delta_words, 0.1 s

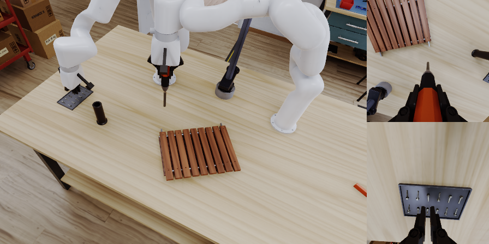R -455 829 839, -13 98 11, -42 5 -91, 8. L -23 590 715, 0 100 0, -100 0 2, 31. Camera 887, 6 78 62, 100 -8 0

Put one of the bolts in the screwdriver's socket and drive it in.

R right 1 down 15 tipaway 0 open 1 L up 1 tipaway 0 close 31
